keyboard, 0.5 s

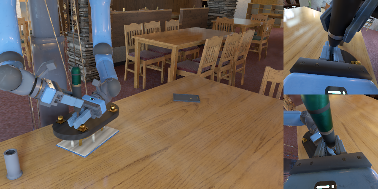R -206 358 794, 77 48 41, 46 2 -89, 30. L -218 434 778, -49 29 -82, -86 -3 50, 14. Base. Camera 573, 1 38 92, 100 -3 0

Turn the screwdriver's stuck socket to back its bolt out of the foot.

R> a3 r1 s2 i1 l1 x30 L> r1 s2 i1 q3 l1 x14
